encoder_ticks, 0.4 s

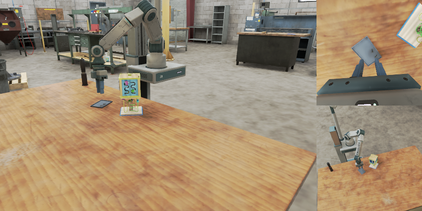R joints 50 52 -48 102 61 49 147, 141 -535 841, 10 -9 -99, 99 -10 11, 32. Torso joints 507. Base. Camera 1284 -1206 1231, -66 66 -35, 71 71 0
2612,2641,1499,3214,2741,2601,3719,32,507,0,0,2048

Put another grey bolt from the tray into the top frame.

2576,2742,1481,3129,2698,2649,3897,32,507,0,0,2048
